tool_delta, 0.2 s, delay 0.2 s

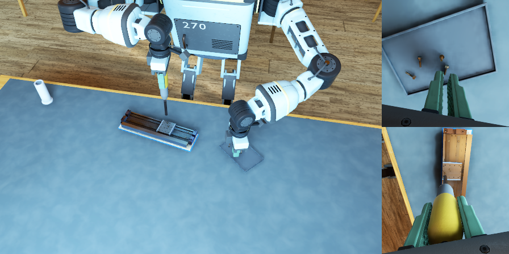R -104 760 853, -1 100 0, -12 0 -99, 34. L 157 984 709, 0 100 0, 10 0 -99, 8. Base. Camera 1013, -1 76 65, 100 1 0

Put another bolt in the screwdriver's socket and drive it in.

R500500499500500500466 L505493502500500500492 B500500500
